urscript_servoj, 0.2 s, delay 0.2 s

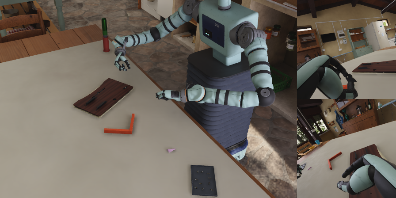R joints 38 39 -14 82 119 -70 41, 564 -152 127, -28 89 -36, 96 25 -14, 4, tips 13 27 104, 13 51 105, 5 37 63. L joints 30 59 -41 113 7 -17 92, 531 146 101, 34 -65 -68, -85 10 -52, 8, tips 16 -23 92, 15 -50 91, 6 -37 53. Torso joints 205. Base. Camera 1173 1195 1003, -39 -70 -59, -88 48 0
servoj([0.6632, 0.6754, -0.2405, 1.4235, 2.0721, -1.2247, 0.7147]) # right
rq_move(242) # right
set_thumb([0.013, 0.027, 0.104]) # right
set_index([0.013, 0.051, 0.105]) # right
set_middle([0.005, 0.037, 0.063]) # right
servoj([0.5303, 1.0319, -0.7164, 1.9635, 0.1223, -0.3001, 1.6008]) # left
rq_move(230) # left
set_thumb([0.016, -0.023, 0.092]) # left
set_index([0.015, -0.050, 0.091]) # left
set_middle([0.006, -0.037, 0.053]) # left
set_torso([0.205])
set_base([0.000, 0.000, 0.0000])

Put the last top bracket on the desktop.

servoj([0.6974, 0.5002, -0.1950, 1.2153, 2.2274, -1.2397, 0.5693]) # right
rq_move(240) # right
set_index([0.013, 0.052, 0.105]) # right
servoj([0.6773, 0.9675, -0.8342, 1.8125, -0.0018, 0.0108, 1.4280]) # left
rq_move(255) # left
set_thumb([0.015, -0.030, 0.089]) # left
set_index([0.016, -0.044, 0.088]) # left
set_middle([0.006, -0.038, 0.054]) # left
